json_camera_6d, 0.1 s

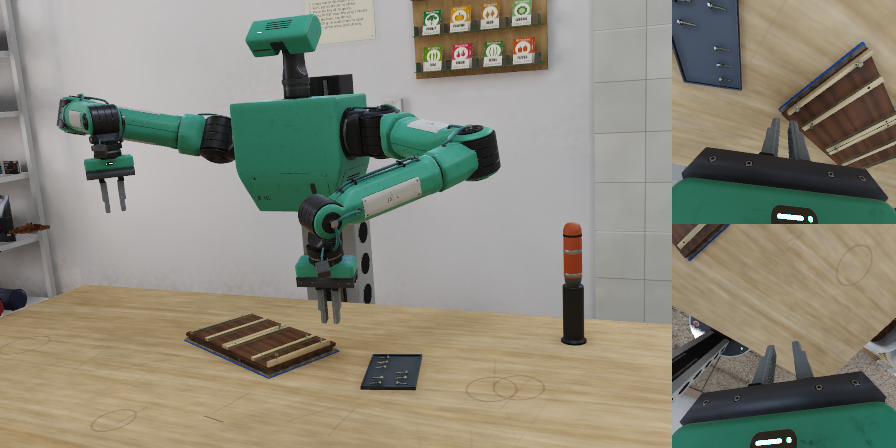R -533 -42 1738, 8 98 20, -94 14 -31, 24. L -10 180 1406, 8 93 37, -98 0 21, 13. Base. Camera 528, -8 -98 -19
{"right": {"position": [-0.533, -0.042, 1.738], "rotation": [0.332, 0.161, -0.930, -0.940, 0.142, -0.311], "gripper": 0.024}, "left": {"position": [-0.010, 0.180, 1.406], "rotation": [-0.196, 0.374, -0.907, -0.978, -0.003, 0.210], "gripper": 0.013}, "base": [0.000, 0.000, 0.000]}

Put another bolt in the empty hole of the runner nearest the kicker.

{"right": {"position": [-0.533, -0.042, 1.738], "rotation": [0.331, 0.160, -0.930, -0.940, 0.142, -0.311], "gripper": 0.024}, "left": {"position": [0.003, 0.182, 1.391], "rotation": [-0.336, 0.297, -0.894, -0.938, -0.025, 0.345], "gripper": 0.013}, "base": [0.000, 0.000, 0.000]}
